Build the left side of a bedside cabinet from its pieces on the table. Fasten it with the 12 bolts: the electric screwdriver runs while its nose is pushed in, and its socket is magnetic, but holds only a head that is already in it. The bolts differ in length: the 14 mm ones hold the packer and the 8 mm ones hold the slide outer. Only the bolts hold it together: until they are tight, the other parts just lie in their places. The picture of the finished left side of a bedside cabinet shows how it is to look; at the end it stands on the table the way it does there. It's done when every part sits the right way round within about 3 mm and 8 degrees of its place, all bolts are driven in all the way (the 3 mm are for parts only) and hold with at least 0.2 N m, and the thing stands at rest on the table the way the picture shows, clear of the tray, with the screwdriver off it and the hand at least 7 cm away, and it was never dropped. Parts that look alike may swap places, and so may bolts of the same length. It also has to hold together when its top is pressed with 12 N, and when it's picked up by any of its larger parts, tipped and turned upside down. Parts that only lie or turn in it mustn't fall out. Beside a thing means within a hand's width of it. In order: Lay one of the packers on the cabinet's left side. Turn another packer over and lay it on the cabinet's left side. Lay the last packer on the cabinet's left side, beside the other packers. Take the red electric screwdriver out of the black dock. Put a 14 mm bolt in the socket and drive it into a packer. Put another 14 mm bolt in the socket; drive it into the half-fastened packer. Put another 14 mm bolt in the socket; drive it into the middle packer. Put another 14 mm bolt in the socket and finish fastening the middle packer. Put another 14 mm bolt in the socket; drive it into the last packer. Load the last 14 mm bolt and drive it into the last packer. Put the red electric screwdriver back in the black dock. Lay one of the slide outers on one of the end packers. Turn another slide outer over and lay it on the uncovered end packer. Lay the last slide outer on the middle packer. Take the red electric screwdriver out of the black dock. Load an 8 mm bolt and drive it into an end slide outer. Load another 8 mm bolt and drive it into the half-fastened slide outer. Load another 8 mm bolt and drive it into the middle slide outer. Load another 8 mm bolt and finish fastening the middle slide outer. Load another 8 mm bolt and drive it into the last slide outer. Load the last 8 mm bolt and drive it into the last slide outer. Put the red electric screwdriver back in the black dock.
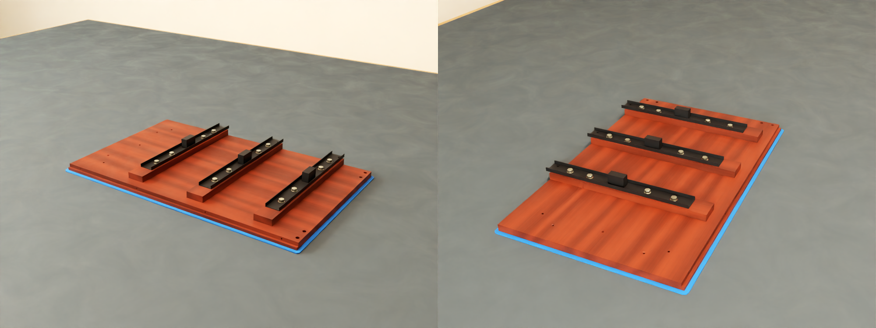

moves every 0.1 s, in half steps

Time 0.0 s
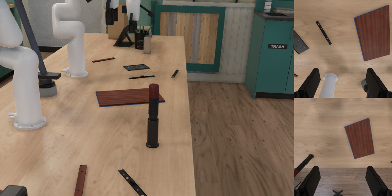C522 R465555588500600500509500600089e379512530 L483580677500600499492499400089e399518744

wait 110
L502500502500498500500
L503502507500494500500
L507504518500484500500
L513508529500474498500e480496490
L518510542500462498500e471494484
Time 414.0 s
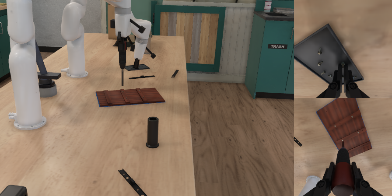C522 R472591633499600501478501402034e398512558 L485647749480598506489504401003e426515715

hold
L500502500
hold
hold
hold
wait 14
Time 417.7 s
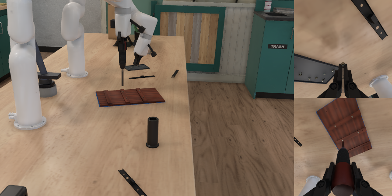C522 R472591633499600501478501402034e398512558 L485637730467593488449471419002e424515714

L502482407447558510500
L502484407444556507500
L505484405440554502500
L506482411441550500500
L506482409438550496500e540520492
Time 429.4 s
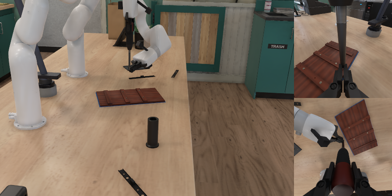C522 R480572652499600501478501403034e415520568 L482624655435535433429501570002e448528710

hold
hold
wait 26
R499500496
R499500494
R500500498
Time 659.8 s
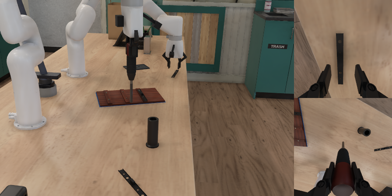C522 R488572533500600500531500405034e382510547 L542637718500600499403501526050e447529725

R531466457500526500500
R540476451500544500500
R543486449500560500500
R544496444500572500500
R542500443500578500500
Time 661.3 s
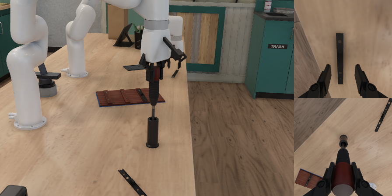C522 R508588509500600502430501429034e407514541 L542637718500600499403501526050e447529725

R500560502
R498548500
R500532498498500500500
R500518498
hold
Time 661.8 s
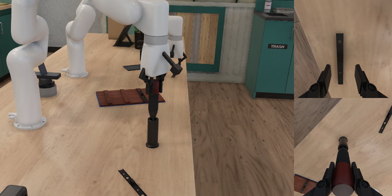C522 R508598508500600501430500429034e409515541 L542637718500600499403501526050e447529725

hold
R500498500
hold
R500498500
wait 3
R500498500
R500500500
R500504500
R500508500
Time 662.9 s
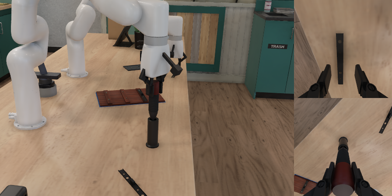C522 R508599508500600501430501429034e409515541 L542637718500600499403501526050e447529725

R500508500
R500508500
R500508500
R500510500
R500506500
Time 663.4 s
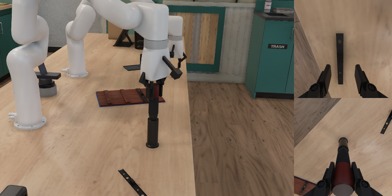C522 R508602508500600501430500429034e410515540 L542637718500600499403501526050e447529725

R500506500
R500504502
hold
R500498500
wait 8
R500500500500500500526
hold
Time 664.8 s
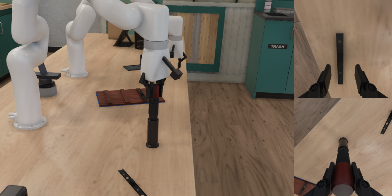C522 R508602508500600501430500429035e410515540 L542637718500600499403501526050e447529725

hold
hold
hold
hold
R500498500
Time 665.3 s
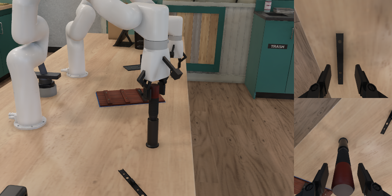C522 R508602508500600501430500429061e410515540 L542637718500600499403501526050e447529725

R500490500
R500476500
R500452500
R500436500
R500426498
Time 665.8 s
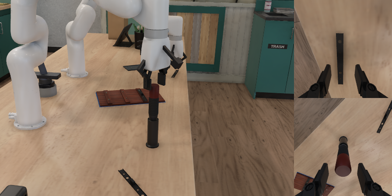C522 R508592508500600501430501429061e408514541 L542637718500600499403501526050e447529725

R498430498
R500442498
R500462500
R500484502
hold
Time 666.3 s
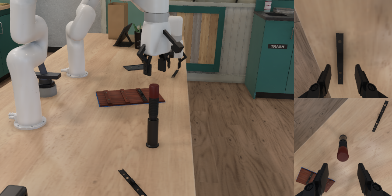C522 R508581508500600501430500429061e407514541 L542637718500600499403501526050e447529725

hold
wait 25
L500500500500500500480
L500502498
L499506494
L499510485
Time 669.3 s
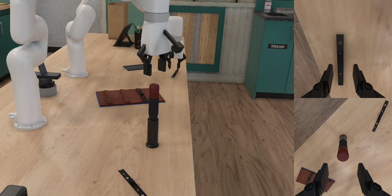C522 R508581508500600501430500429061e407514541 L542638717500600499403500526037e447529725

L498514479
L499518475
L499522473
L501524476
L500524482
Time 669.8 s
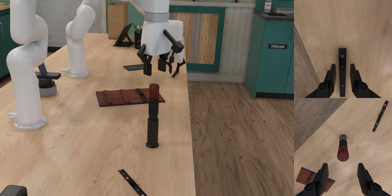C522 R508581508500600501430500429061e407514541 L542643711500600499403500526030e449531723

L500522492
L499520496
L500516498
L500510500
hold
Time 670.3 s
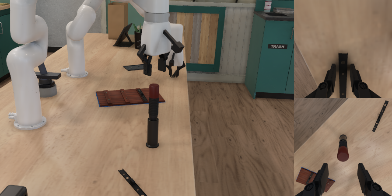C522 R508581508500600501430500429061e407514541 L542647710500600499403501526030e451533723

L498500498500502500500
L500500500500502500470
L500500502500500500500
hold
L500500500
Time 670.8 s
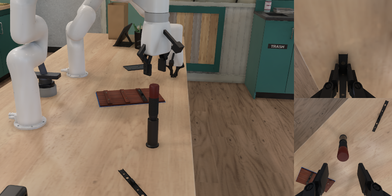C522 R508581508500600501430500429061e407514541 L542647710500600499403500526016e451533723

hold
hold
hold
hold
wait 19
R500500502502502500485 L500498500
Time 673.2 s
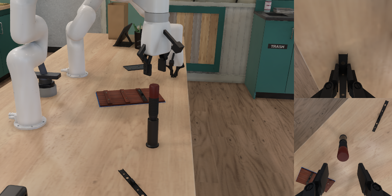C522 R508581508500600501430500429061e407514541 L542647710500600499403500526015e451533723

R498500512508504500500 L500490502
R493502527515508499500 L500476502
R485506552525514499500 L502458500
R481508574535518501500 L499444494498500500500
R476510589542522502500 L493436484494500501500
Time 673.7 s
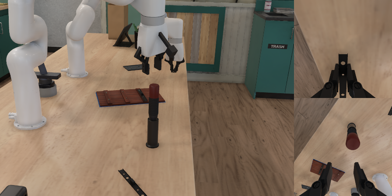C522 R505582520501598521422514439046e404513541 L542638710501600499403501526015e448530722

R474510601548526504500 L484434470485498503500
R475510605550526504500 L469440449475498503500
R475508605550524506500 L460442435467496504500
R475508603549524508500 L454446423460496504500
R475510603551522510500 L451450419458496506500
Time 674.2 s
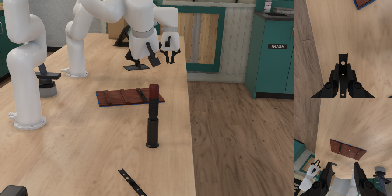C522 R499585547505581559410530468046e397511543 L533623694499596473403505522015e438522722

R476512601551520512500 L447454418456496507500e460478508
R475512605552520515500 L446450414454496507500
R474508607552518515500 L446450416456496507500
R472510607552516517500 L448450414456496507500
R473508605553514519500 L449448416456496507500
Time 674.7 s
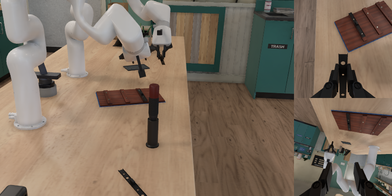C522 R493587574508548587403525495046e395511544 L519610673496579439402507516015e427516721

R473508605553512521500 L447450416456496507500
R471508604553510521500 L446448416456496507500
R471506602551506520500 L446448416456498507500
R474510589547506520500 L449448418456498507500
R481506576540504516500 L449450416455498509500
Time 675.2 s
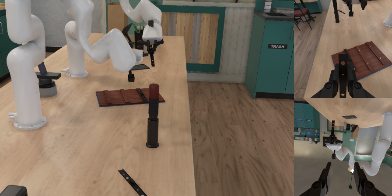C522 R486589598509509599401506509046e401512545 L506597651493552415401506511015e418513715

R488506551528504512500 L449450418455498509500
R493504533519502508500 L445448418453498509500
R497502514 L447450420453498509500
R497500504504500501500 L448452424456498507500
L453454429460500508500
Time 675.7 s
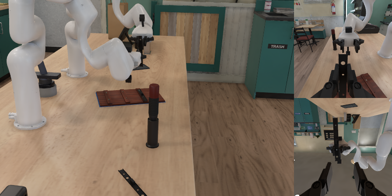C522 R485589604510498599401500510046e405513545 L493584631493516401400502508015e414512710

R500500500 L463460440466500507500
L474472456476500505500
L481482472485500503500
L492492488
L497498495
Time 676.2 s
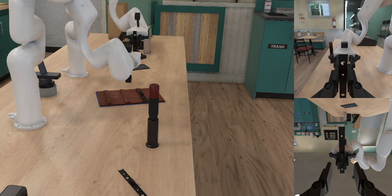C522 R485589604510498599401500510046e405513545 L488579623492500400400500508015e413512709

hold
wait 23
R500500500500500500477
R501500506
R504502513
R505502525498500500500
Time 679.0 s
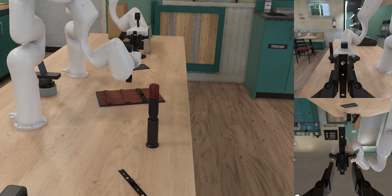C522 R485590606510498599401500510033e406513546 L488579623492500400400500508015e413512709

R506502532
R505500538496500499500
R505504534
R504502529
R502502523
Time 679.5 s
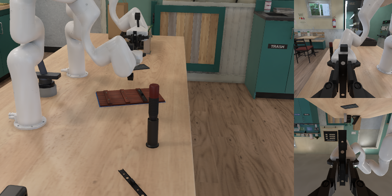C522 R486590614510500599401500510023e406513547 L488579623492500400400500508015e413512709

R504500513
R500500510
R501500506
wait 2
R500500500500500500478
hold
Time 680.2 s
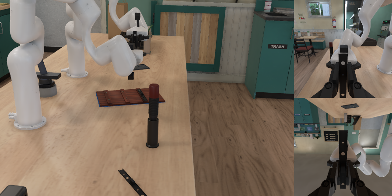C522 R487590616511500599401501511023e407513548 L488579623492500400400500508015e413512709

hold
hold
hold
hold
hold
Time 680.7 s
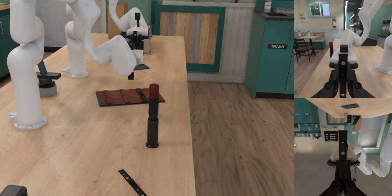C522 R487590616511500599401501511000e407513548 L488579623492500400400500508015e413512709

hold
hold
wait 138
R500500500500500500515
hold
hold
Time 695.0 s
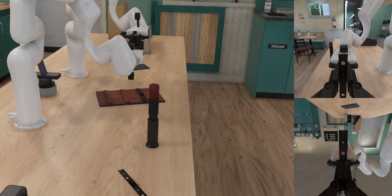C522 R487590616511500599401501511006e407513548 L487579623492500400400500508015e413512709

hold
hold
hold
hold
R500498500
R502498502
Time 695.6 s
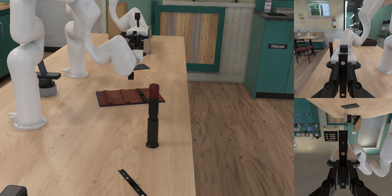C522 R487590616511500599401501511021e407513548 L488579623492500400400500508015e413512709

R501496504502498500500
R501494506
R501494506502498500500
hold
hold
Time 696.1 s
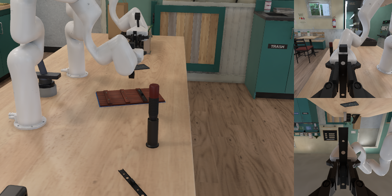C522 R487589617509499600400500509021e407514548 L488579623492500400400500508015e413512709

R500500500500500500479
hold
hold
hold
hold
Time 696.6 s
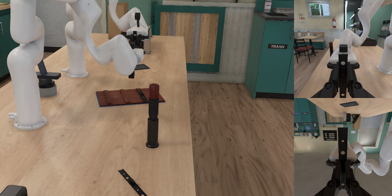C522 R487589617509499600400500509008e407514548 L488579623492500400400500508015e413512709

hold
hold
hold
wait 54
L500500500500500500516
hold
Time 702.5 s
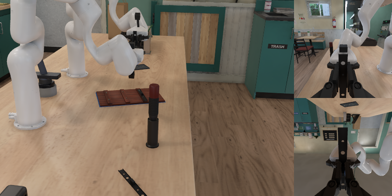C522 R487589617509499600400500509007e407514548 L488579623492500400400500508015e413512709

hold
hold
hold
hold
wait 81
L500500502
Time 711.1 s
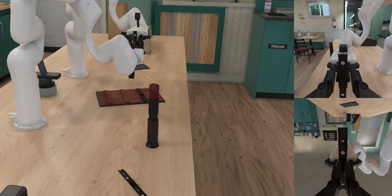C522 R487589617509499600400500509007e407514548 L488579623492500400400500508031e413512709

R499500496 L500500510
R498500489 L501500525
R498504481498500500500 L505500546
R493508476492500498500 L505500566498500500513
R484522478476500497500 L507508585
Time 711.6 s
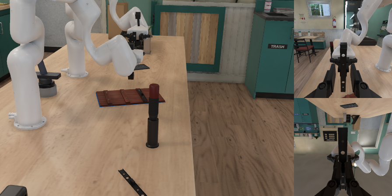C522 R486590614509501600400501509007e406513547 L488579632493500400400500507032e412511709

R475536485460498496500 L505516595
R460554498444496495500 L504528601
R450568504432496493500 L504536603
R450570506426494491500 L503542598e533512562
R453568503424492493500 L502544600
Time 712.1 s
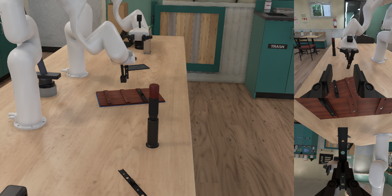C522 R476604613507546588400509503007e389510550 L489586656493499400400501507044e417513719

R450570506422490492500 L501546604
R448572506422490494500 L500546600
R450570506424488495500 L502544592
R452566505425486497500 L500538580
R451568509427486500500 L502528562
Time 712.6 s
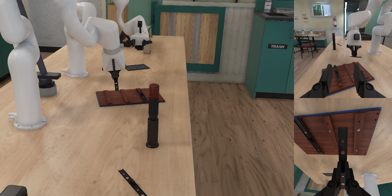C522 R463622614502591541401509485007e382510553 L490597681493499400400500507044e424518735

R456564505435488499500 L501516535
R465560503449490500500 L501508516
R477554502467492502500
R489546502484496501500
R494542501
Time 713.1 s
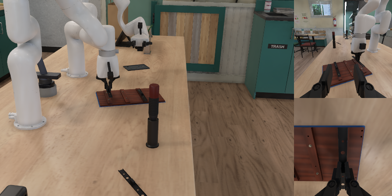C522 R456637615500600503403501476007e396512556 L490599686492499400400500508044e425520738

R500528500 L500500500
R500520498
R500508500
hold
hold
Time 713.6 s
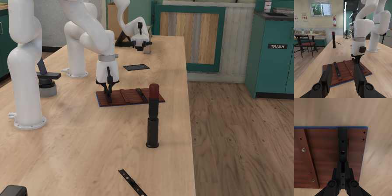C522 R456641615501600503403501476007e401513556 L490599686492499400400501508044e425520738

hold
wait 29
R500502498498500502500
R500504498
R500506498498500502500
R500506500
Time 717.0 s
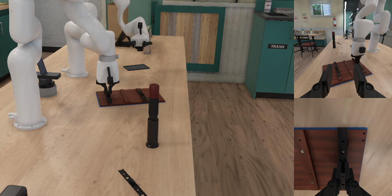C522 R456642614500600501403500476007e402513556 L490599686492499400400500508044e425520738

hold
R500502500
R500502500
hold
R502504502
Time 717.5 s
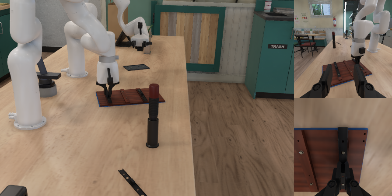C522 R456643614500600501403500476007e403513556 L490599686492499400400500508044e425520738

hold
R502502502
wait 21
R500502500
R498502498
hold
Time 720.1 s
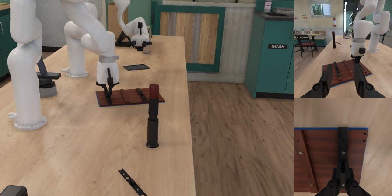C522 R456643614500600501403500476007e403513557 L490599686492499400400500508044e425520738

R500502498
hold
R498500500500498500500
R498500498
R500500498
hold
R500502502
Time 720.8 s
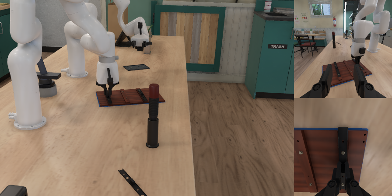C522 R456643614500600501403500475007e403513556 L490599686492499400400500508044e425520738

hold
R498502500500502500500
R498500498
R500500500
hold
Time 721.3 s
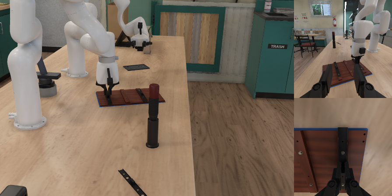C522 R456643614500600501403500476007e403513557 L490599686492499400400500508044e425520738

R498500500
hold
R500500498
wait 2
R500500500
hold
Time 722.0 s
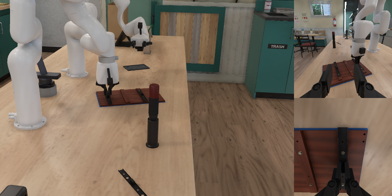C522 R456643614500600501403500476007e403513557 L490599686492499400400500508044e425520738

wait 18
R500500500500500500515
hold
hold
hold
hold
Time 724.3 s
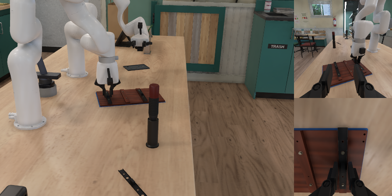C522 R456643614500600501403500476023e403513557 L490599686492499400400500508044e425520738

hold
hold
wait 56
R500494500
R500488500
R500472498
